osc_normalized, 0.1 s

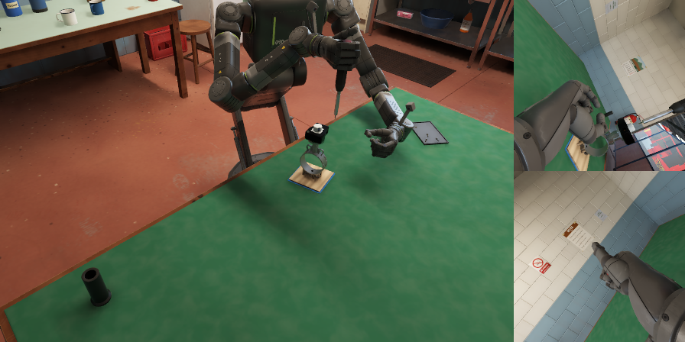R 594 12 442, 56 82 8, 81 -57 13, 0, tips 66 95 80, 22 42 72, 5 39 69, -11 38 69, -29 47 73. L 608 60 150, -10 -96 25, -99 11 2, 4, tips 18 -33 106, 18 -61 108, 6 -44 74, -10 -40 66, -21 -39 59. Base. Camera 1429 -578 835, -73 24 -64, 31 95 0

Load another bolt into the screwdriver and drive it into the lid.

[-0.007, -0.030, -0.032, 0.000, 0.000, 0.000, 1.00, 0.000, 0.000, 0.000, 0.000, 0.000, 0.000, 0.000, 0.000, 0.000, 0.000, 0.000, 0.000, 0.000, 0.000, 0.000, 0.000, 0.000, 0.000, 0.000, 0.000, 0.000, 0.90, 0.000, 0.000, 0.000, 0.000, 0.000, 0.000, 0.000, 0.000, 0.000, 0.000, 0.000, 0.000, 0.000, 0.000, 0.000, 0.000, 0.000, 0.000]
